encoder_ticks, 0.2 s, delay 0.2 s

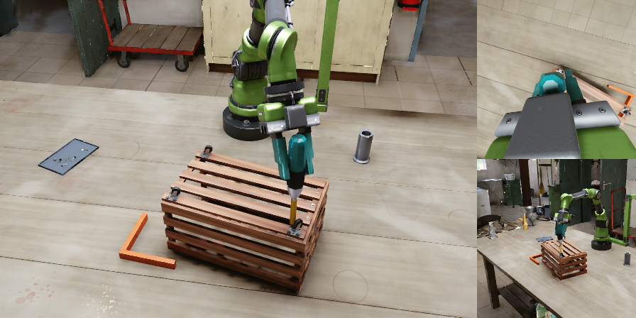R joints -26 30 -21 64 3 70 -41, 568 165 296, 44 23 -87, 44 -90 -1, 34. Camera 1207 175 805, -78 -14 -61, -16 99 -1
1748,2392,1805,2774,2081,2847,1580,34

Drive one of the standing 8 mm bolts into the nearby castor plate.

1749,2391,1805,2781,2085,2839,1580,24
